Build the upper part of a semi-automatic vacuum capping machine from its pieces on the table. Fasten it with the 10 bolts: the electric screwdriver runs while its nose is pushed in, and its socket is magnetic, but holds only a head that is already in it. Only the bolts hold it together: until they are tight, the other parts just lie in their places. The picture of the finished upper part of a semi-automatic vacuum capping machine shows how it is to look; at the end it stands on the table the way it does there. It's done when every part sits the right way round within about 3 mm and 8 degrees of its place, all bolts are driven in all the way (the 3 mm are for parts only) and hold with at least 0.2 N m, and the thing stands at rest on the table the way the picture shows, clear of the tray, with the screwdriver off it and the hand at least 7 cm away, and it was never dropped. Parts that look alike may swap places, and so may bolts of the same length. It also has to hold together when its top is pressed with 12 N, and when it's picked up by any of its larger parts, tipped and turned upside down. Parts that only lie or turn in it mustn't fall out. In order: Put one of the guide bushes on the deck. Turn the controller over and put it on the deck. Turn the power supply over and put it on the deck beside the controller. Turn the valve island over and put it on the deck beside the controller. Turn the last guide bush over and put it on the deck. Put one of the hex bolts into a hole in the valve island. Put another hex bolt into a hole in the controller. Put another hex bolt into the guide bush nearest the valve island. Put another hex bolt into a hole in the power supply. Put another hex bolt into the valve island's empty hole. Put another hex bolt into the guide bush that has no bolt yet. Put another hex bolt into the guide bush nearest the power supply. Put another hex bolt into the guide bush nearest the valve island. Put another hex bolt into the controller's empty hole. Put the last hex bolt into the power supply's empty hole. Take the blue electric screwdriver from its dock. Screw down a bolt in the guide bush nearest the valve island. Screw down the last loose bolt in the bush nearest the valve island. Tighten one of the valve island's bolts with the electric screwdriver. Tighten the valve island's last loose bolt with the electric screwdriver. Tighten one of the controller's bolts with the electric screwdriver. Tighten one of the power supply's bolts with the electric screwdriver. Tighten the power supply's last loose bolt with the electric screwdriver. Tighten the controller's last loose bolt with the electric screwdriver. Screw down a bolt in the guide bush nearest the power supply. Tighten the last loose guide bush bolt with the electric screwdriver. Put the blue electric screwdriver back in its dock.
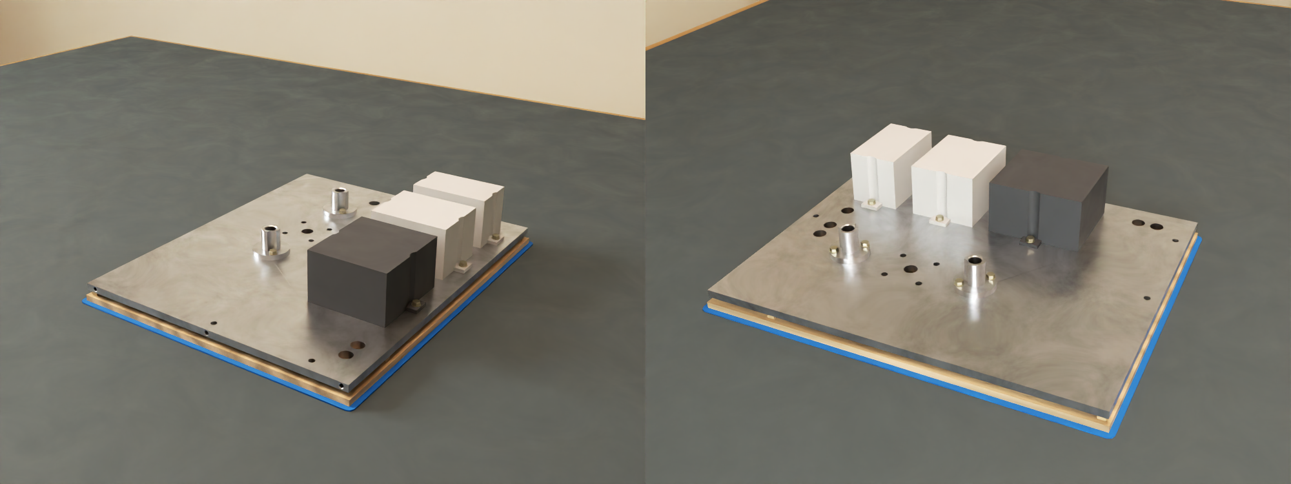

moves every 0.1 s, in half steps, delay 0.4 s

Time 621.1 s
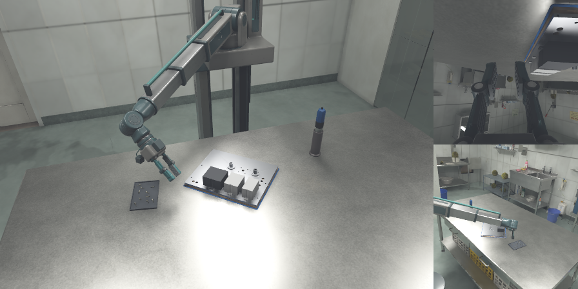C535 R447683470563564456549510586024e421643517

R458556489499512484500
R477552493
R489546498500504494500
R495530498
R498516501
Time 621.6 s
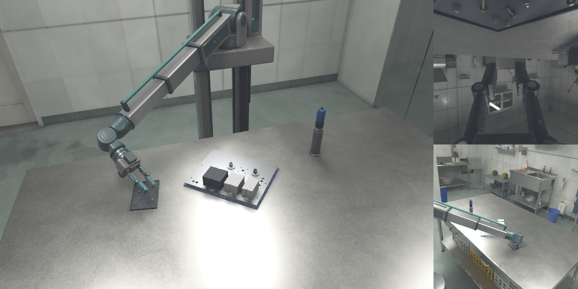C535 R428692465567549445562503578024e403658516

R500506500
hold
hold
hold
hold
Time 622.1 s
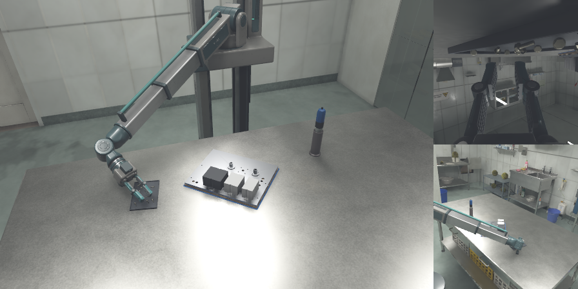C535 R426699464568546443564500577024e402665516

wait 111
R501500502500504500488
R501502504500514500500
R503506503500520500500
R504510505500522500500
R503514503500518500500
R501516502500512500500
R501514502
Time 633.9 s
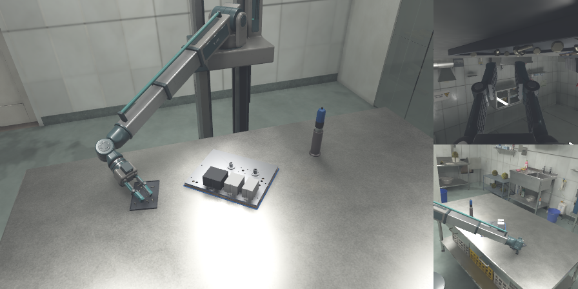C535 R426699464566546440567500574022e404665518

R498510501
R499506503
hold
hold
hold
